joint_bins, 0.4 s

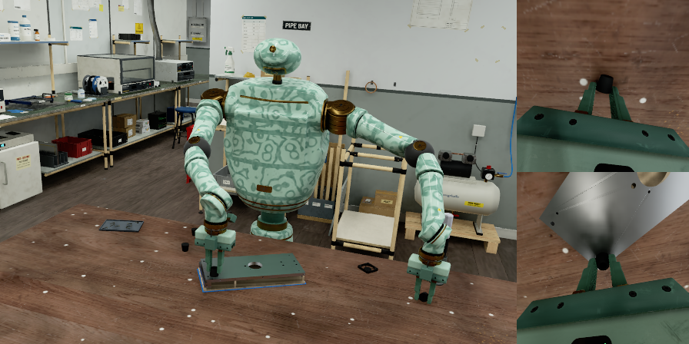R joints 74 -5 -86 35 98 -90 67, 572 -20 827, 0 0 -100, -2 100 0, 23. L joints 69 68 -102 61 117 -61 -4, 408 585 777, 0 0 -100, 20 98 0, 26. Torso joints 350. Base. Camera 1757 454 1515, -92 -27 -29, -30 95 5

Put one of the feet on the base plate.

126 123 129 118 126 131 122 87 128 128 128 128 128 128 128 46 128 128 128 128
